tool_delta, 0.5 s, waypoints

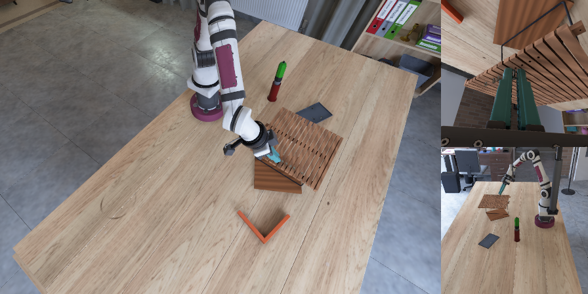R 174 532 271, 56 83 4, -9 1 100, 6. Camera 725, 0 87 50, 100 0 0

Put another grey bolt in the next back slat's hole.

R502502503500500500494
